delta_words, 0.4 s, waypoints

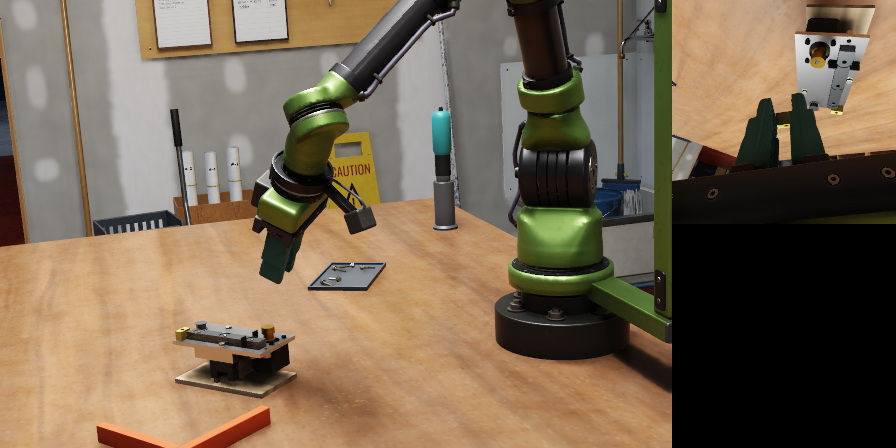R -90 313 1206, -28 85 45, -45 30 -84, 16. Camera 455, -1 22 98, 100 7 0

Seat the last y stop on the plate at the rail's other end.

R right 3 down 50 near 52 tipnear 9 cw 3 tipleft 15 close 16
